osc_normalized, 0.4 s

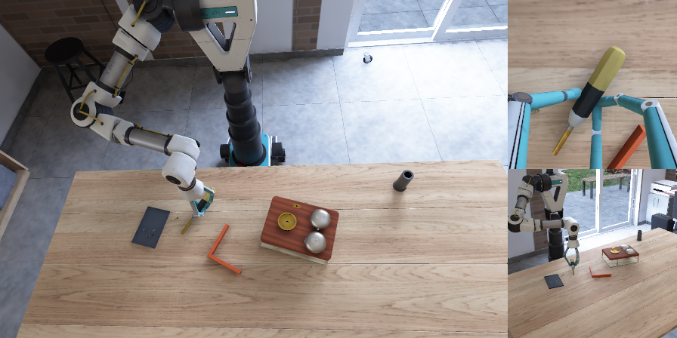R 486 -124 791, -1 0 -100, 49 87 0, 18, tips 0 -24 198, 4 11 195, -4 11 195. Base. Camera 908 167 1808, -49 -9 -86, -2 100 -9

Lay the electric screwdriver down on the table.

[0.000, -0.002, -0.049, 0.000, 0.000, 0.000, 0.76, 0.000, 0.000, 0.000, 0.000, 0.000, 0.000, 0.000, 0.000, 0.000, 0.000, 0.000, 0.000]
